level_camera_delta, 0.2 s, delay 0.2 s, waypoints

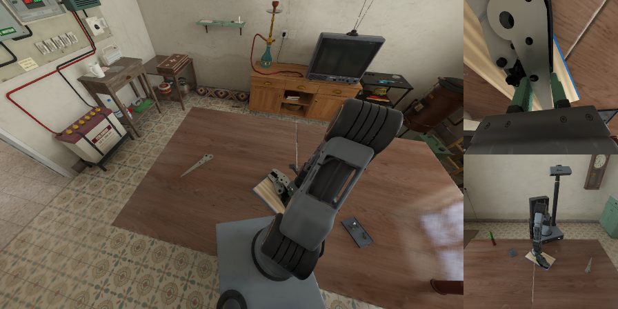R 314 723 326, 0 100 0, 93 0 37, 33. Base. Camera 779, 0 78 62, 100 0 0

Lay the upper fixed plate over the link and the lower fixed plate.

R500500498500504500467 B500500499
